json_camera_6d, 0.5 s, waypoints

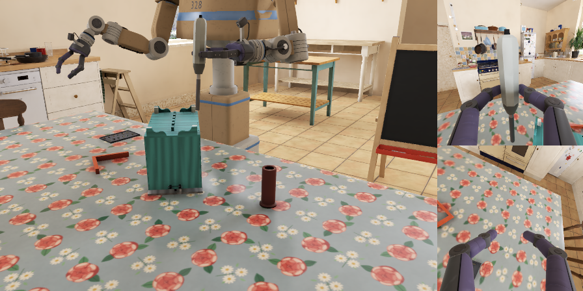R -612 -290 1439, -45 87 -20, -86 -37 34, 45, tips 0 -31 146, 0 31 146. L -45 -232 913, -88 16 -45, -48 -29 83, 23, tips 0 20 145, 0 -19 146. Base. Camera 494, -1 -94 -33
{"right": {"position": [-0.612, -0.290, 1.439], "rotation": [-0.217, -0.327, -0.920, -0.865, -0.373, 0.337], "gripper": 0.045, "thumb": [0.000, -0.031, 0.146], "index": [0.000, 0.031, 0.146]}, "left": {"position": [-0.045, -0.232, 0.913], "rotation": [-0.007, -0.943, -0.332, -0.479, -0.289, 0.829], "gripper": 0.023, "thumb": [0.000, 0.020, 0.145], "index": [0.000, -0.019, 0.146]}, "base": [0.000, 0.000, 0.000]}

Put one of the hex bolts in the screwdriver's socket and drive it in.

{"right": {"position": [-0.612, -0.291, 1.440], "rotation": [-0.222, -0.323, -0.920, -0.864, -0.373, 0.339], "gripper": 0.045, "thumb": [0.000, -0.031, 0.146], "index": [0.000, 0.030, 0.146]}, "left": {"position": [-0.044, -0.234, 0.914], "rotation": [-0.006, -0.943, -0.332, -0.479, -0.288, 0.829], "gripper": 0.008, "thumb": [0.000, -0.006, 0.133], "index": [0.000, 0.019, 0.125]}, "base": [0.008, 0.015, -0.061]}
